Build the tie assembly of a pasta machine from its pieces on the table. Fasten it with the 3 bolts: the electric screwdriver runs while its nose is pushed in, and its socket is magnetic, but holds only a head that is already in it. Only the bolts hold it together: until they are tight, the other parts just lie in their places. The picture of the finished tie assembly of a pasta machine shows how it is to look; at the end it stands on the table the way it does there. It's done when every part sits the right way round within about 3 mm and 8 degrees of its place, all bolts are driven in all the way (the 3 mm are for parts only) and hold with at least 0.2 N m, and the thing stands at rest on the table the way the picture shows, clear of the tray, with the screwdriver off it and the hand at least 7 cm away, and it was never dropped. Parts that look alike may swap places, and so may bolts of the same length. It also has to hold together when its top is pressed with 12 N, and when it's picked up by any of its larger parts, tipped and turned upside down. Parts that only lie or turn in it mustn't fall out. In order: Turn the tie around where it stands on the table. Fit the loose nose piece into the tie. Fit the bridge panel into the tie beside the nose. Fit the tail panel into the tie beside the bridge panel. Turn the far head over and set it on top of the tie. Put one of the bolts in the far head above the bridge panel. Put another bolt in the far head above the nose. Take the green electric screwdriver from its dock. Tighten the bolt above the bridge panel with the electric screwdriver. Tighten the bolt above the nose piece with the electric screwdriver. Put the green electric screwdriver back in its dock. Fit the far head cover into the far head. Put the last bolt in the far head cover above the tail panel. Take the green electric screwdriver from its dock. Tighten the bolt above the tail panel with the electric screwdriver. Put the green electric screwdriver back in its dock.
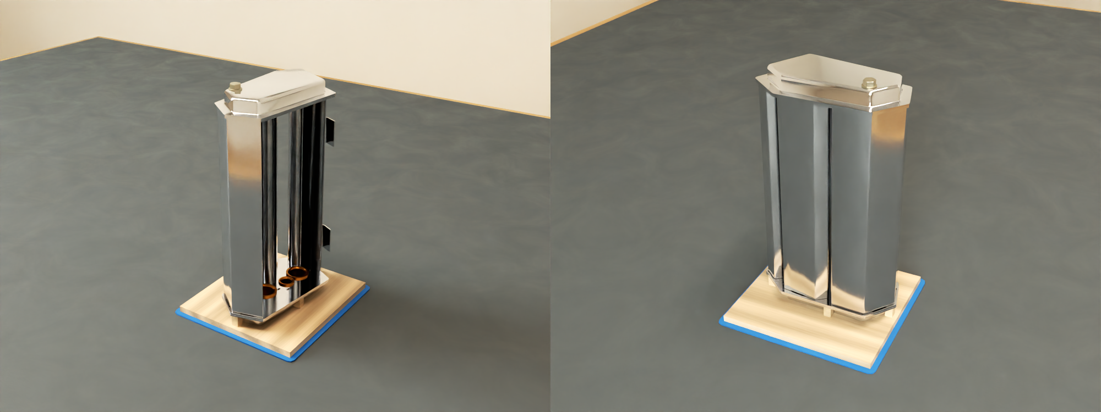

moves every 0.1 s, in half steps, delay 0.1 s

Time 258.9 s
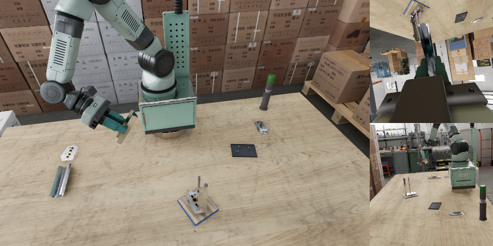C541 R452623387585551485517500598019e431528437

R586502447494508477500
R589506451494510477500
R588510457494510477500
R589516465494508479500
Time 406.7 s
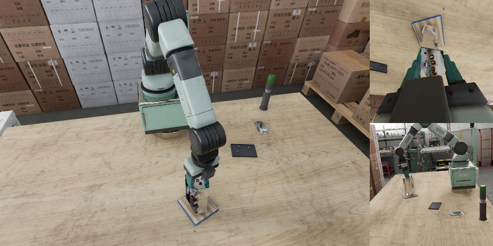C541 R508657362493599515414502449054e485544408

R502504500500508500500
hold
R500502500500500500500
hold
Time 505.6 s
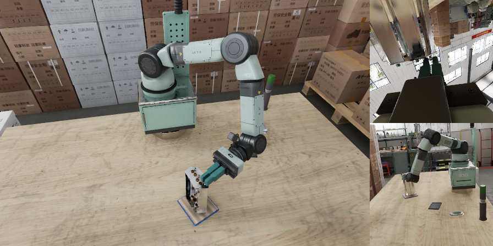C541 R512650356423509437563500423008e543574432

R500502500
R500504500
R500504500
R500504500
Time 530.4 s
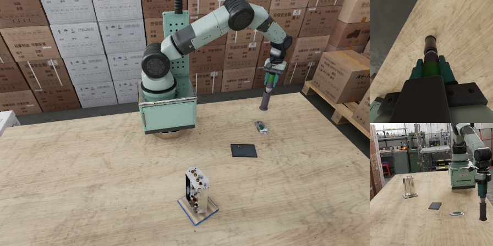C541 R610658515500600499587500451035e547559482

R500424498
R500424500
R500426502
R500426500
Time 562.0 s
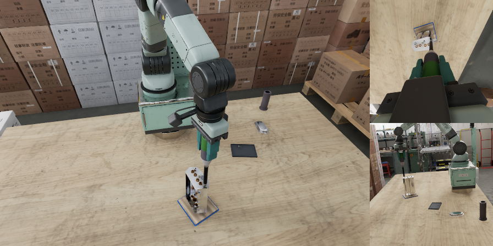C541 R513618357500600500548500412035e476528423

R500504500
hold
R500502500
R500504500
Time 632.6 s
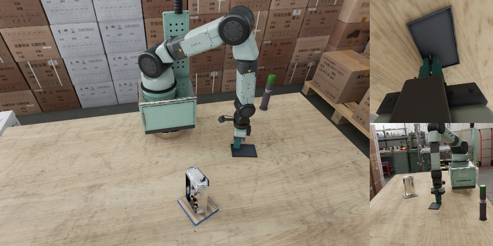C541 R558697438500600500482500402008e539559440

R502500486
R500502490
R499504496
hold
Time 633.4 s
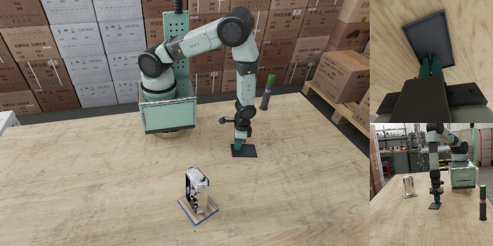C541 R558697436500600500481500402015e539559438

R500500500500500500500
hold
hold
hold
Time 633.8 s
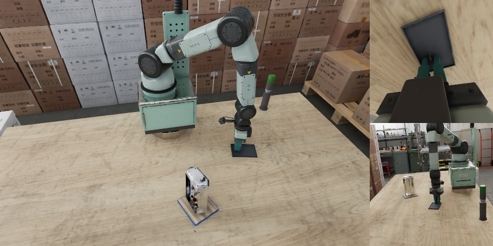C541 R558697436500600500481500402014e539559438

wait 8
R498502500
R494502501
hold
hold
hold
hold
hold
hold
hold
R500502500
hold
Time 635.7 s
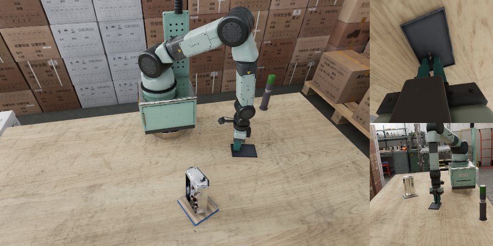C541 R557697436500600500481500402014e539559439

R500504500
hold
R500502500
R500502500
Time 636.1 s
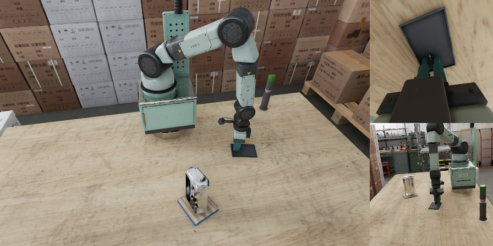C541 R557698436500600500481500402014e539560439

hold
R500500500
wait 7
R500500500500500500486
hold
hold
hold
hold
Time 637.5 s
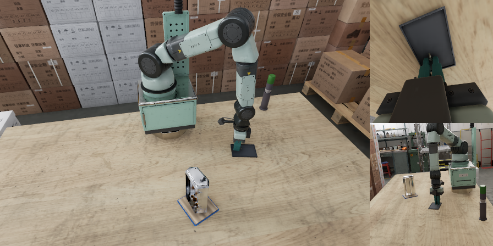C541 R557698436500600500481500402008e539560439

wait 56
R500496500
R500486502
R498474502
R500462498
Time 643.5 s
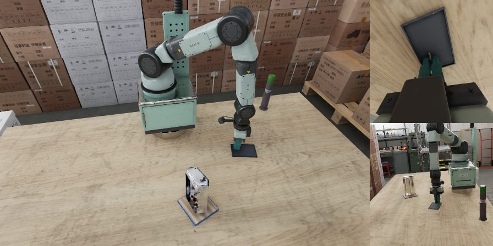C541 R557695436500600500481500402008e538557439

R493454493498496502500
R473456486496490511500
R458466479493484519500
R448480470490480526500
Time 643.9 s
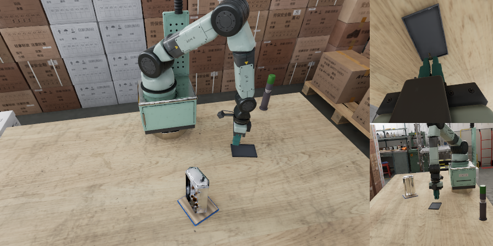C541 R552686433493600497488496401008e532550439

R443488465489478528500
R443488463489478528500
R443484461491478530500
R443482461491478530500
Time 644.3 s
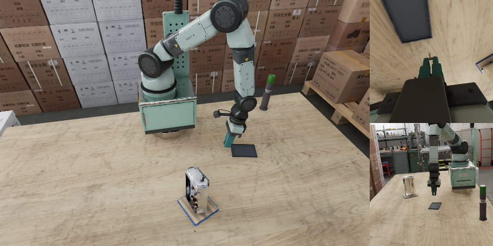C541 R540683425473595486507488401008e533549441

R445478463489480530500
R447474460489480530500
R449470460491480530500
R451466460491480532500
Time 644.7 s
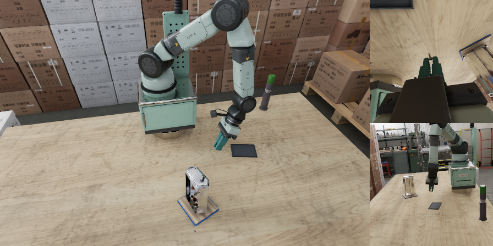C541 R528678416456586474525484405008e534549444

R452462457489482532500
R456458457489482532500
R457454459490484534500
R459448460490484534500
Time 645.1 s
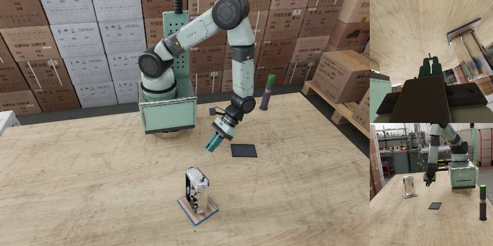C541 R518668407441571461541485410008e535549446

R463446462489484532500
R467442461489486532500
R473440460490488534500
R477436461490488534500
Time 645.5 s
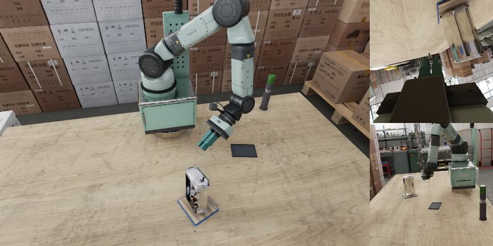C541 R511657399432554451553490416008e535548448

R478432465490488534500
R479432469489490532500
R477446473490492528500
R478472475493494521500
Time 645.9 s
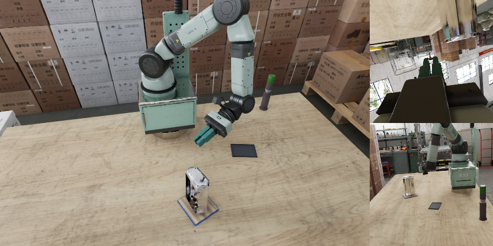C541 R506642391425530441561498421008e536548450

R474496476494496513500
R474512478
R479516483
hold
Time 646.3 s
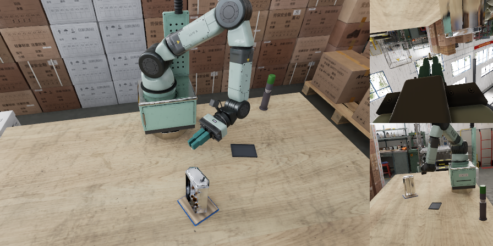C541 R501643387424524439563500422008e538552448

R498504498
hold
hold
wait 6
R501500494
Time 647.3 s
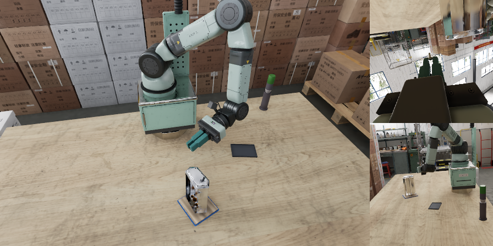C541 R501643386425524439563500422008e538552447

R505500481
R507500468
R508500464
R508500464
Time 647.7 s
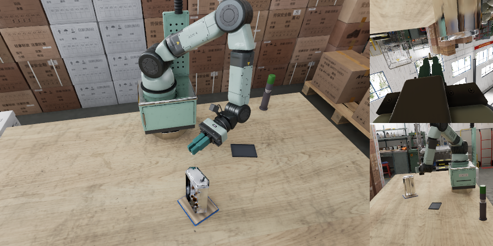C541 R502643382424524439563500422008e538553445

R508500462
R508500462
R508502464
R508504472
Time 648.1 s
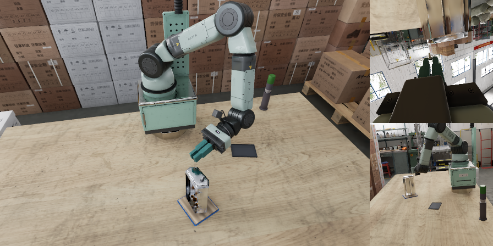C541 R504644373424524439563500422008e537555441

R505508483
R503510493
R502512498
R500510500
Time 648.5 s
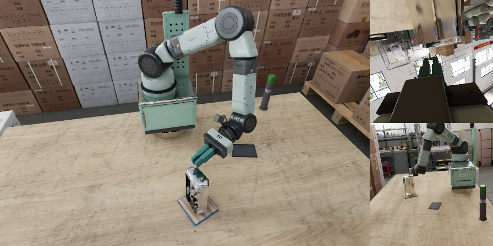C541 R505646370425524439563500422008e538558439

R500506500
hold
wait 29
R500502500
R500504500
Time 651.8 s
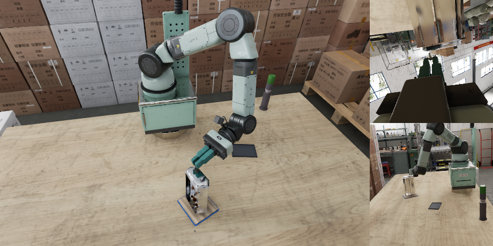C541 R505646370425524439563500422008e538558439

hold
R500502500
R498504500
hold
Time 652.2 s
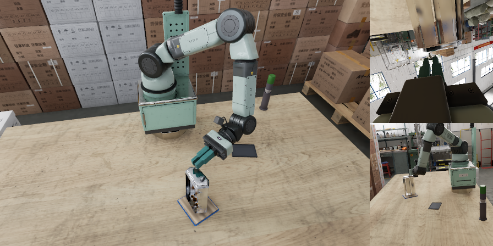C541 R505647370425524439563499422008e539559439

R500502500
R500502500
R500504502
R500504500
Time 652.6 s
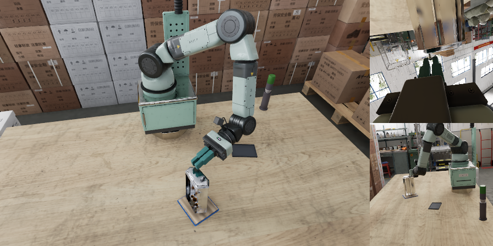C541 R504648370425524439563500422008e539559438

hold
R500502500
hold
R500504500
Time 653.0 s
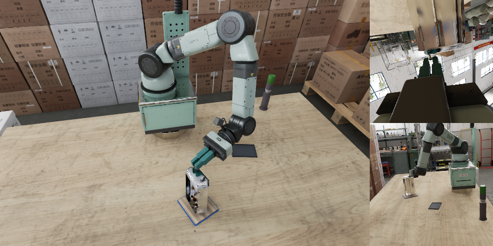C541 R504648370425524439563500422008e539560438

hold
R500502500
R500502500
R500504500
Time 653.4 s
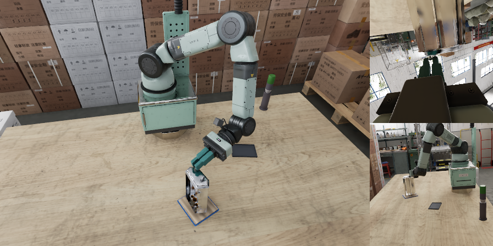C541 R504649370425524439563500422008e539560438

hold
R500504500
hold
R500500500
hold
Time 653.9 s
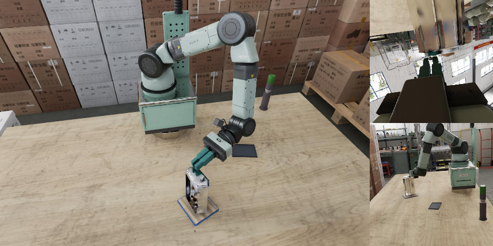C541 R504649370424524439563500422008e539561438

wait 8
R500502498
hold
R502504498
R500500500
hold
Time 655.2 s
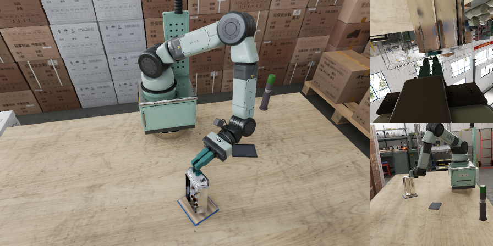C541 R504649370424524439563500422008e539561438

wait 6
R500502500
hold
R500504500
hold
R500500500
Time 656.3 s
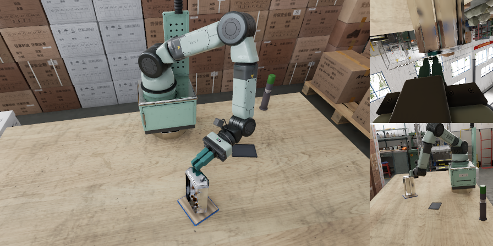C541 R504649370424524439563499422008e539561438

hold
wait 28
R500500500500500500509
hold
hold
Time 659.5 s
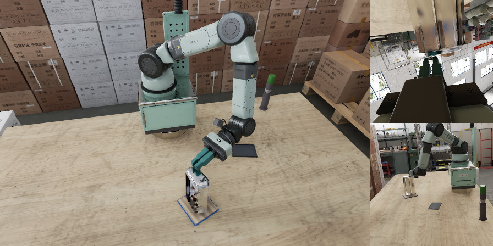C541 R504649370425524439563500422008e539560438

hold
R500500500500500500515
R500500500500500500503
hold
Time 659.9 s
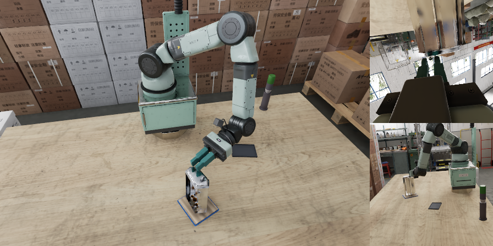C541 R504649370425524439563500422024e539560438

hold
hold
hold
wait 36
R502492500
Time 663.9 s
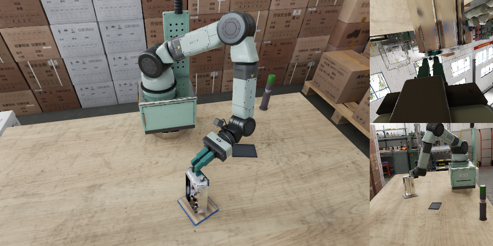C541 R504649370425524439563500422012e539560438

R504480501
R509470507
R516466513500500500540
R530464523502502498540
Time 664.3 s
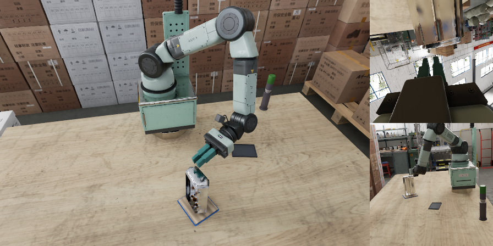C541 R507643372425524439563499422012e537556441

R542468533503502495540
R560480545509504490531
R576494552512506486500
R583502557513508482500
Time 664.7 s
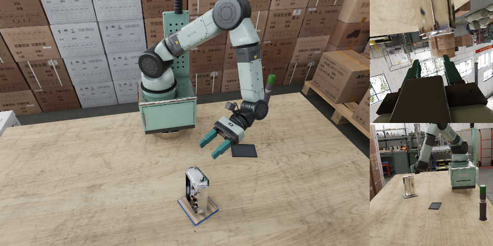C541 R517639380425531442561500421052e536550445

R581504561513508482500
R577504562513506482500
R575502562513506482500
R574502567511508482500
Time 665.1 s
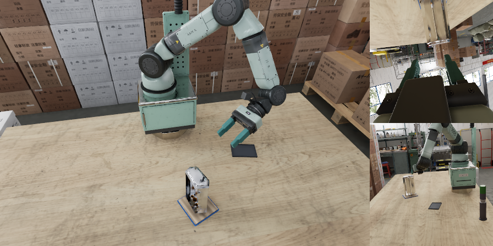C541 R536640395428549451556500417058e535547450

R572502569511508482500
R571502571511506482500
R571502575513506482500
R570504578513506480500
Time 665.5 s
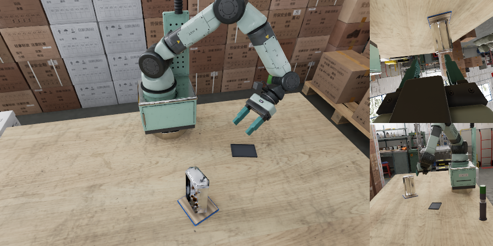C541 R552640411433562459552500415058e536546454

R567504576511508480500
R564502577511508482500
R564502579511506480500
R560502577511506480500
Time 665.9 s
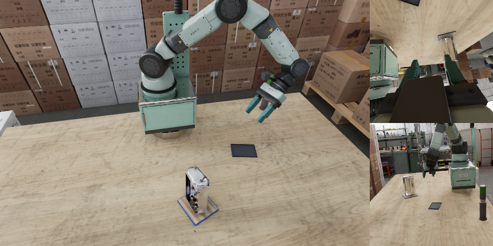C541 R565640426440573467548499412058e537547457

R561500583511508480500
R559500585511508480500
R557500588509506480500
R556500590509506480500
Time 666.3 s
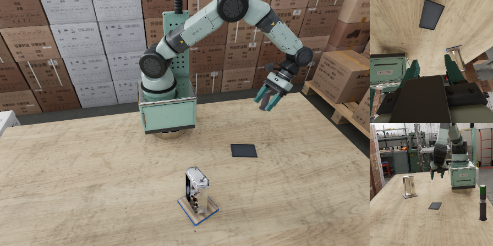C541 R578640444451584476543499410058e538547461

R551502589511506480500
R552500591510506478500
R552498591509508478500
R550498593509508478500
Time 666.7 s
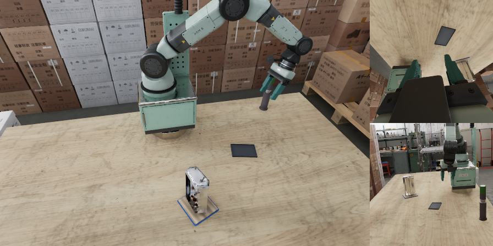C541 R589640464464592484539499408058e539547467

R544500592509506480500
R540498593509506480500
R539500597509506478500
R537498599507506479500
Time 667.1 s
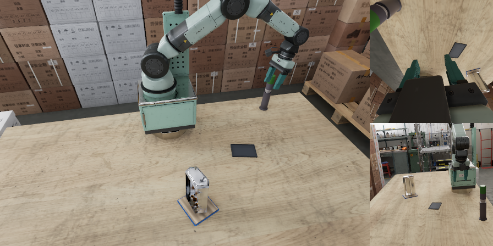C541 R600640488480598492534499406058e540548476

R531496600507506479500
R528496595507506479500
R529496588507506481500e495498541
R524498569506506485500
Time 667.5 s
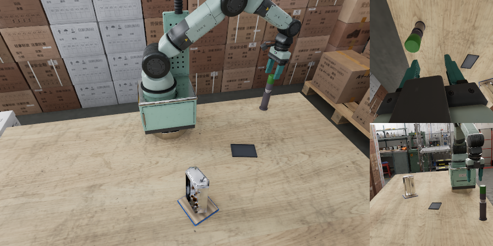C541 R606640506493600497530499405058e539548482

R516498548504504489500
R509498527503502493500
hold
hold
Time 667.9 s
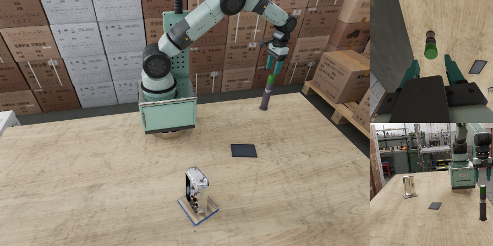C541 R609639515500600499527500404058e539548488

hold
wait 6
R504516499
R508536501
R508550501
